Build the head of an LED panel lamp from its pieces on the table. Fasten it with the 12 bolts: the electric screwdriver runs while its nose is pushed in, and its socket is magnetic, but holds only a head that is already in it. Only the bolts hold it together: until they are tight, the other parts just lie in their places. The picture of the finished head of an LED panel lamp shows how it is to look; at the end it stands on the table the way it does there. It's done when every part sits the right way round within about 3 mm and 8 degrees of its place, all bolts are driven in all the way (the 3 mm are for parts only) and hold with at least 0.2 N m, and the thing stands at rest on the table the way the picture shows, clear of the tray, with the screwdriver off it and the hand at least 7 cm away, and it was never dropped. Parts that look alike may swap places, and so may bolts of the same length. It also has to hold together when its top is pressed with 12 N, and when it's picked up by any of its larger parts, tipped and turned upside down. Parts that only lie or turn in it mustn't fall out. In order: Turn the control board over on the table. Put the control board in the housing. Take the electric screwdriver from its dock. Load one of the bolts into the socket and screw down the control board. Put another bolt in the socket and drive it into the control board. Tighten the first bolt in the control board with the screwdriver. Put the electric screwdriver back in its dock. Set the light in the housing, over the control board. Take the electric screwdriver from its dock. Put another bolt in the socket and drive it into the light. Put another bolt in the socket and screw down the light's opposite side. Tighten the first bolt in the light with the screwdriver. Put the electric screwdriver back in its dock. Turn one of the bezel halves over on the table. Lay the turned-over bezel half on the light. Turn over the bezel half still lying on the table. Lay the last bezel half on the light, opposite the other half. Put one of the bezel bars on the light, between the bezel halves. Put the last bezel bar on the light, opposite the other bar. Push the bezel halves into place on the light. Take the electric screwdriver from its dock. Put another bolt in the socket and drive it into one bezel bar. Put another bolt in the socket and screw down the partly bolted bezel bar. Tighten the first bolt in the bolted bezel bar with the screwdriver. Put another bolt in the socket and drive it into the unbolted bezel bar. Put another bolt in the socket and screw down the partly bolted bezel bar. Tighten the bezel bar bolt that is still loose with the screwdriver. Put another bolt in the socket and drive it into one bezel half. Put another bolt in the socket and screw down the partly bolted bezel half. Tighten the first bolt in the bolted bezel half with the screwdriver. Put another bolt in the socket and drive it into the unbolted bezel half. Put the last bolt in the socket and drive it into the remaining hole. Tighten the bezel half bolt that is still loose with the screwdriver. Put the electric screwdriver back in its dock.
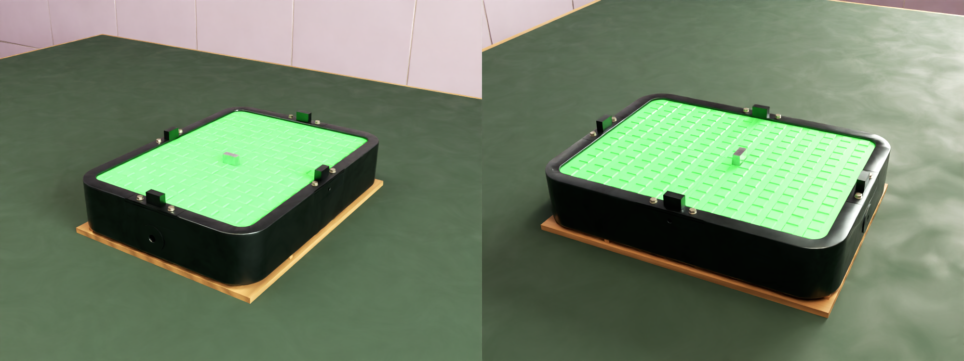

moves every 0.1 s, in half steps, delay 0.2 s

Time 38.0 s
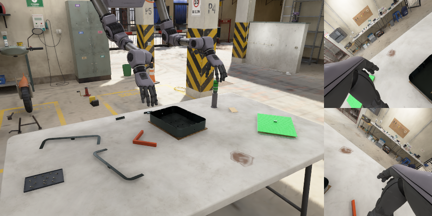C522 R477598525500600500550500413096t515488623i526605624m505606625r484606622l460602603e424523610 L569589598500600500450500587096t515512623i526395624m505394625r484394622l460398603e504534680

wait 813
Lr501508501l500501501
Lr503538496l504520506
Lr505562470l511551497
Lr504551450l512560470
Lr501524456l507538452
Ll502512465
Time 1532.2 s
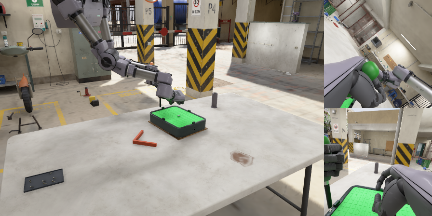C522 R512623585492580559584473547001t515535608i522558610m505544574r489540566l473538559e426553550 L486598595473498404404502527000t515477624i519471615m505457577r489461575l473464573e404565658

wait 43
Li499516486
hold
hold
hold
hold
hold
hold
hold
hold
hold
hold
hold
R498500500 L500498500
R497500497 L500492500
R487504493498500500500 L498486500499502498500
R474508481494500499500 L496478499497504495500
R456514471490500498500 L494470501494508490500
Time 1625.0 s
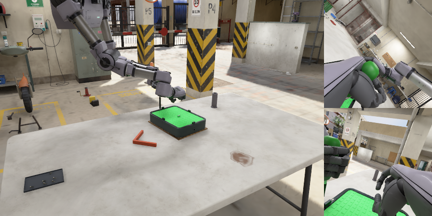C522 R514619586507583555571457555001t515535608i522558609m505544574r489540566l473538560e424554553 L485602595469498405405502531000t515478623i519471615m505457576r489461575l473464573e406566660

hold
hold
L502500500
hold
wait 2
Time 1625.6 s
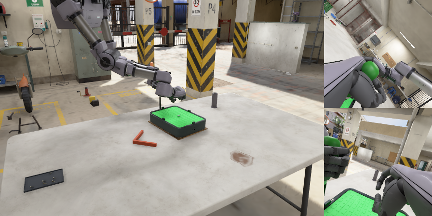C522 R515619586507583555571457555001t515535608i522558609m505544574r489540566l473538560e424554553 L485602595469498405405502531000t515478623i519471615m505457576r489461575l473464573e406566660

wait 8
L500500500
L500502500
L500506500
L500508500
L500508500
hold
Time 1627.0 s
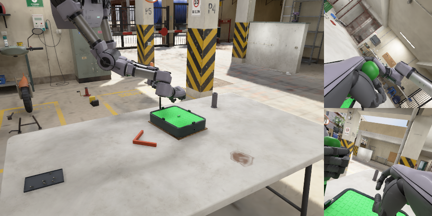C522 R515619586507583555571457555001t515535608i522558609m505544574r489540566l473538560e424554553 L485602595469499405405502531000t515478623i519472615m505457576r489461575l473464573e407566660

hold
L500504502
L500506502
hold
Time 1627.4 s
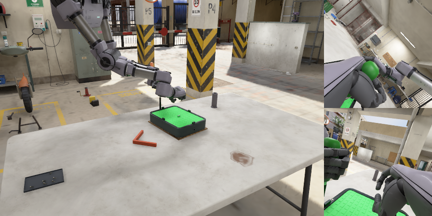C522 R515619586507583555571457555001t515535608i522558609m505544574r489540566l473538560e424554553 L485603595470499405405502530000t515478623i519472615m505457576r489461575l473464573e407566660

hold
hold
L498506501
hold
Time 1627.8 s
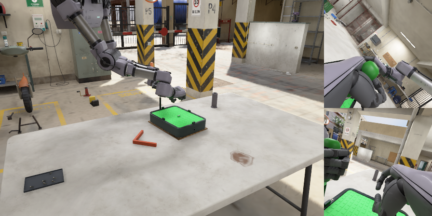C522 R515619586507583555571457555001t515535608i522558609m505544574r489540566l473538560e424554553 L485603595470499405405502530000t515478623i519472615m505457576r489461575l473464573e407566660

hold
hold
hold
L500506502
